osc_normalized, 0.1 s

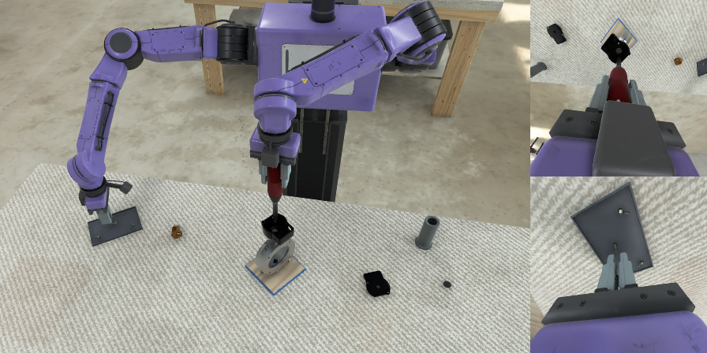R 418 -593 40, 2 -5 -100, 95 31 0, 9. L 490 -80 335, -1 -1 -100, -17 -99 1, 35. Camera 1136 -5 1008, -69 -10 -72, -12 99 -3

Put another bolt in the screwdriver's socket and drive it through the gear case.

[0.000, 0.000, 0.000, 0.000, 0.000, 0.000, 0.80, 0.000, 0.000, 0.000, 0.000, 0.000, 0.000, 0.99]
